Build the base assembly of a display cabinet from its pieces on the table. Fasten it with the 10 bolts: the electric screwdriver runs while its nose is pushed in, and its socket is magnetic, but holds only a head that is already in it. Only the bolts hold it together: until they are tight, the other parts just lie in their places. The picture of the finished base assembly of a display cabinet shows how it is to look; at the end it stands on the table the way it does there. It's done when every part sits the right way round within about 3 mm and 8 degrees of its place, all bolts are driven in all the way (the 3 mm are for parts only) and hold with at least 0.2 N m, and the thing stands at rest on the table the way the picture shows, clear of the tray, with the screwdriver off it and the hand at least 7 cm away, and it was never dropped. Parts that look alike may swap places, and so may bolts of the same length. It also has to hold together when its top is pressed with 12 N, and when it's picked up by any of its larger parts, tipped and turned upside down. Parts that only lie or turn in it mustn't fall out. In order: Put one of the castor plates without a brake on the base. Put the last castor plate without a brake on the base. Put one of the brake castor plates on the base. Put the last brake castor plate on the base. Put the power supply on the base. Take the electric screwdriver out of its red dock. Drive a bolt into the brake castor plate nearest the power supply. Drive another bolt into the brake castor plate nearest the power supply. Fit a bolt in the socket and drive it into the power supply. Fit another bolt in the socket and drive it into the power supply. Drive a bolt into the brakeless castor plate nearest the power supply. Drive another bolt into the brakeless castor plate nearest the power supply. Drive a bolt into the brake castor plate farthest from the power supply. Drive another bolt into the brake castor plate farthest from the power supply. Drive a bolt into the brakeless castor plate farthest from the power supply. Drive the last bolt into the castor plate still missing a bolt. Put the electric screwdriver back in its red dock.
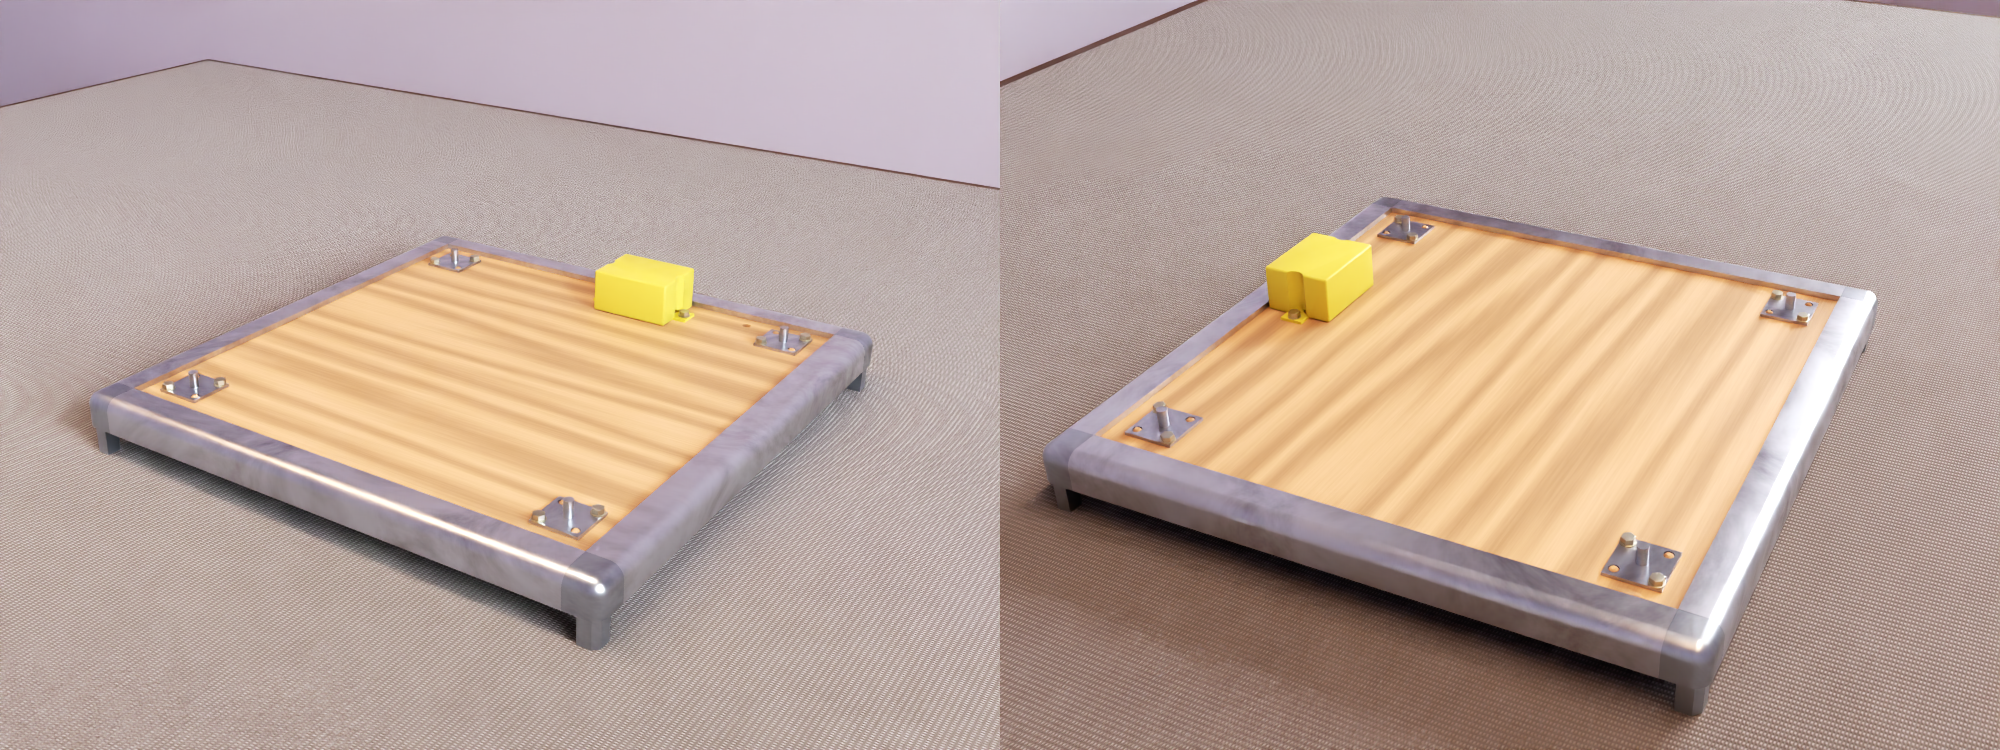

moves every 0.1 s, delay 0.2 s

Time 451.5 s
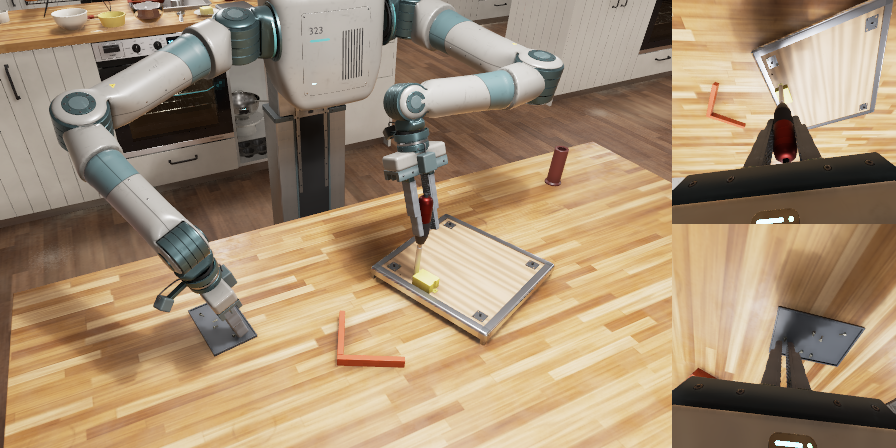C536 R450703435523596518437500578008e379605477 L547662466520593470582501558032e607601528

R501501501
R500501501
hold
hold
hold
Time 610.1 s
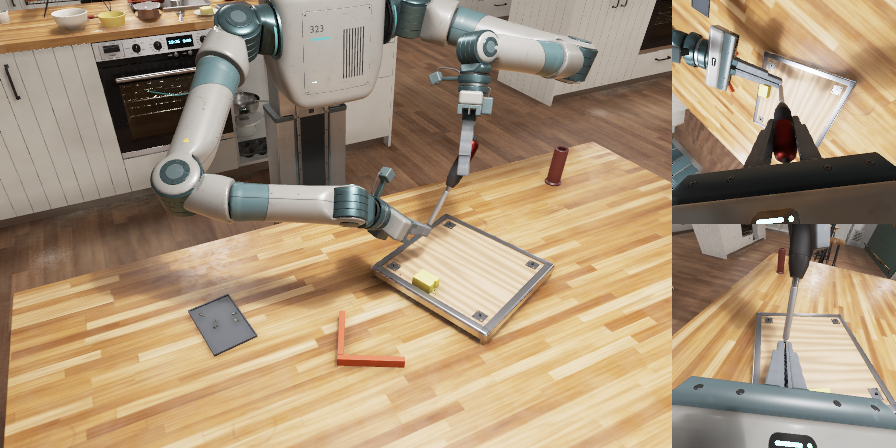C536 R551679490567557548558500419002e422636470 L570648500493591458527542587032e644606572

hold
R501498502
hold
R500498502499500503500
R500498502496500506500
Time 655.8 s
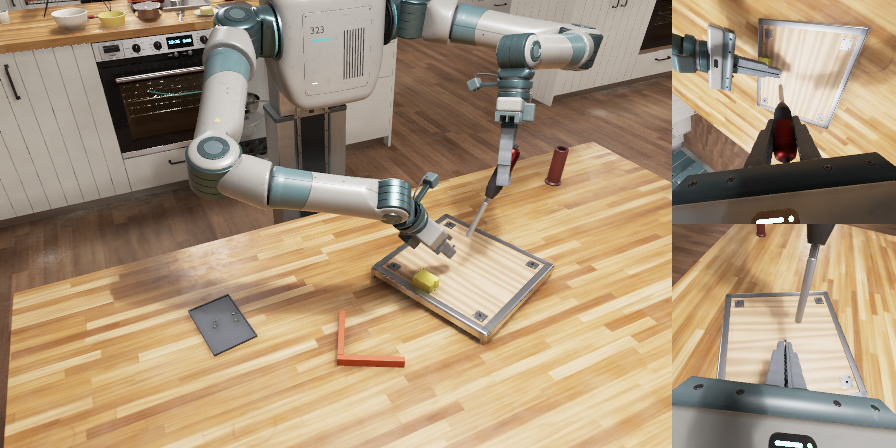C536 R564684477555574537555501416002e443621462 L589645486495590458537541583032e647599576

R505496504500499500500
hold
hold
hold
hold
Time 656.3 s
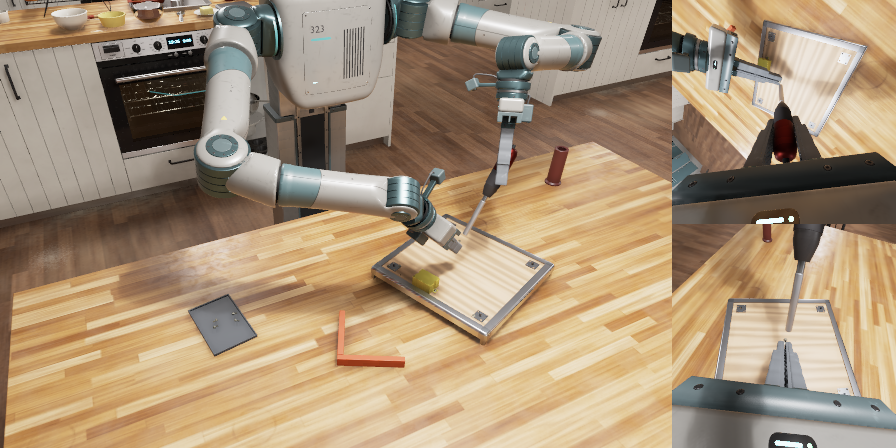C536 R567682479555574539558500419002e447619462 L589647489494591458528542586032e648601580

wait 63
R500498501502500498500
R502496502504500494500
R503496502506500491500
R504495502508501489500
R504495502508501489500
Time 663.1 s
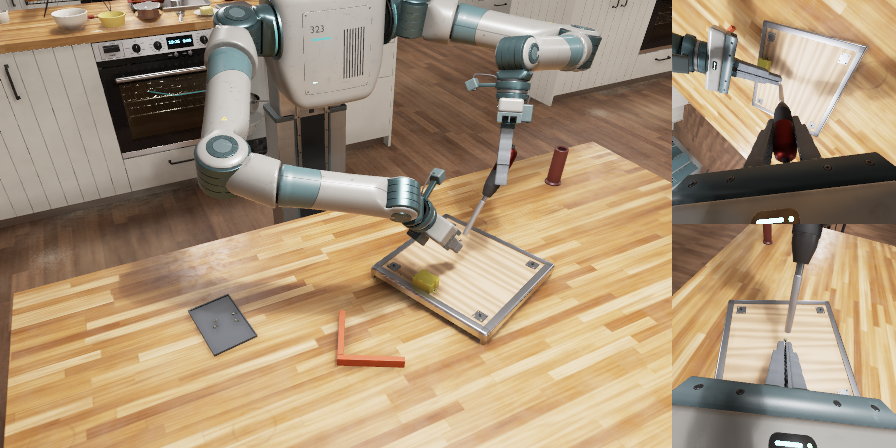C536 R568682479556572541558501419002e446620462 L589648490493591458528542586032e648601580

R504495503508500490500
R503495503506500492500
R502495502
R501495503
hold
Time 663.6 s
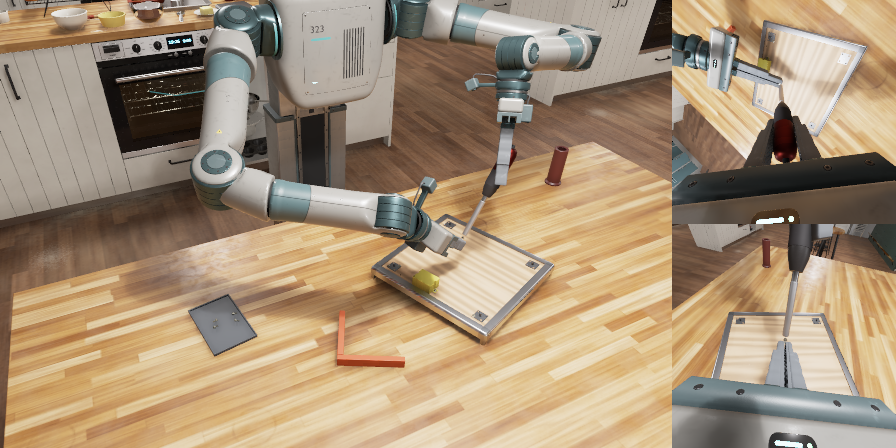C536 R569681479565560547558501419002e443629465 L589647489493591458528542586032e648601580

hold
R500498502
hold
R501498502
hold
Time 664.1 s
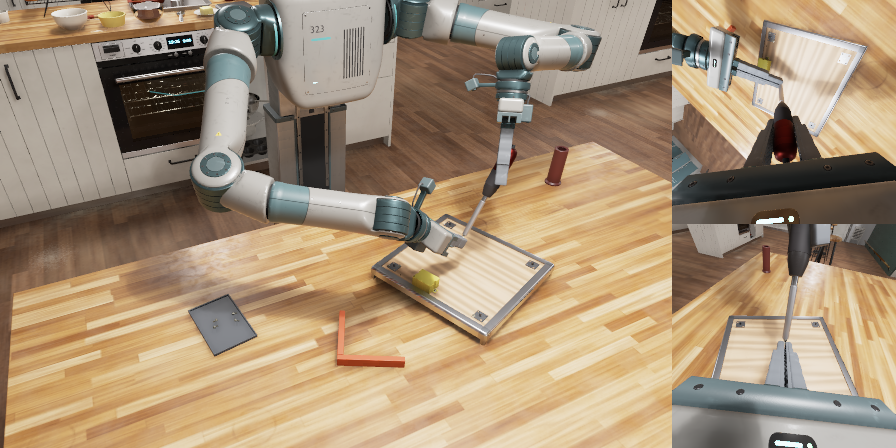C536 R570680480566558548558501419002e443630466 L589647489494591458528542586032e648601580

R501499502
R500499502498500502500
R500498501496500505500
R499497501494500508500 L498498500497504499500
R498496500493500509500 L498498500494510498500
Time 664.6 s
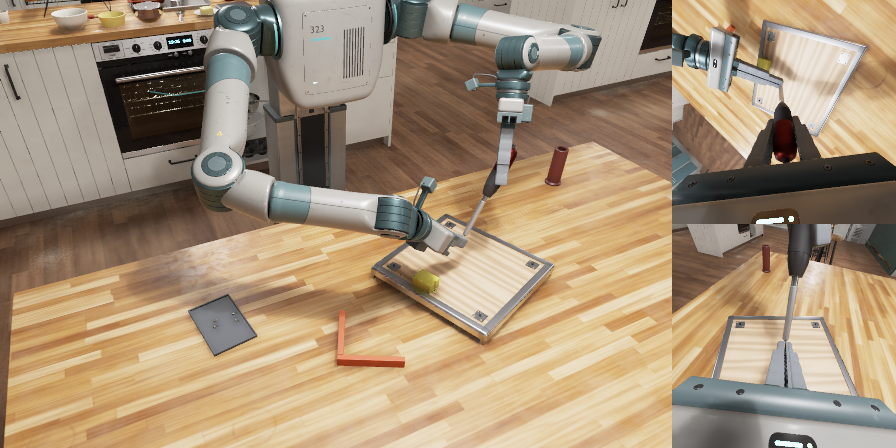C536 R570680480565559547558501419002e443630466 L589648490494591458528542587032e648601580

R498497500493500510500 L497498499491519495500
R497496500493500510500 L496497498487527492500
R498496500494500508500 L496497497485533490500
R498497500 L495497497483536489500
L495497498482538488500
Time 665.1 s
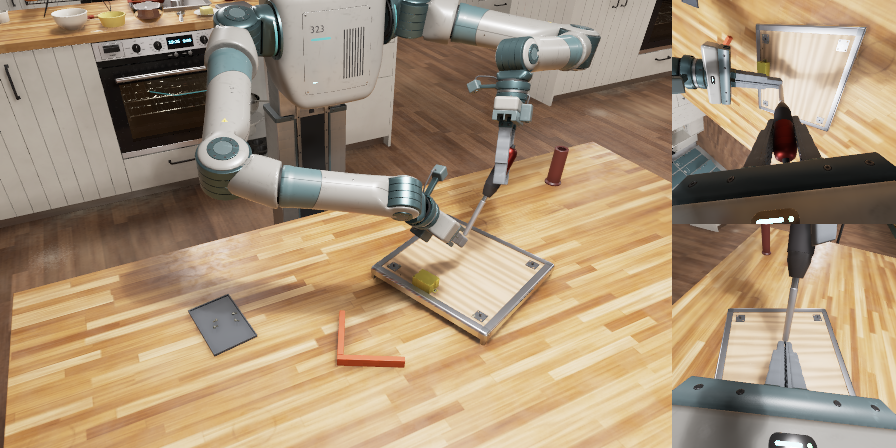C536 R570679480557571541558501418001e447621463 L588647489490587451547547575032e649602583

R499498500 L494496498482538488500e507502529
L494496499482539488500
L493496500482539488500
L493496500482539488500
L493497501482538487500
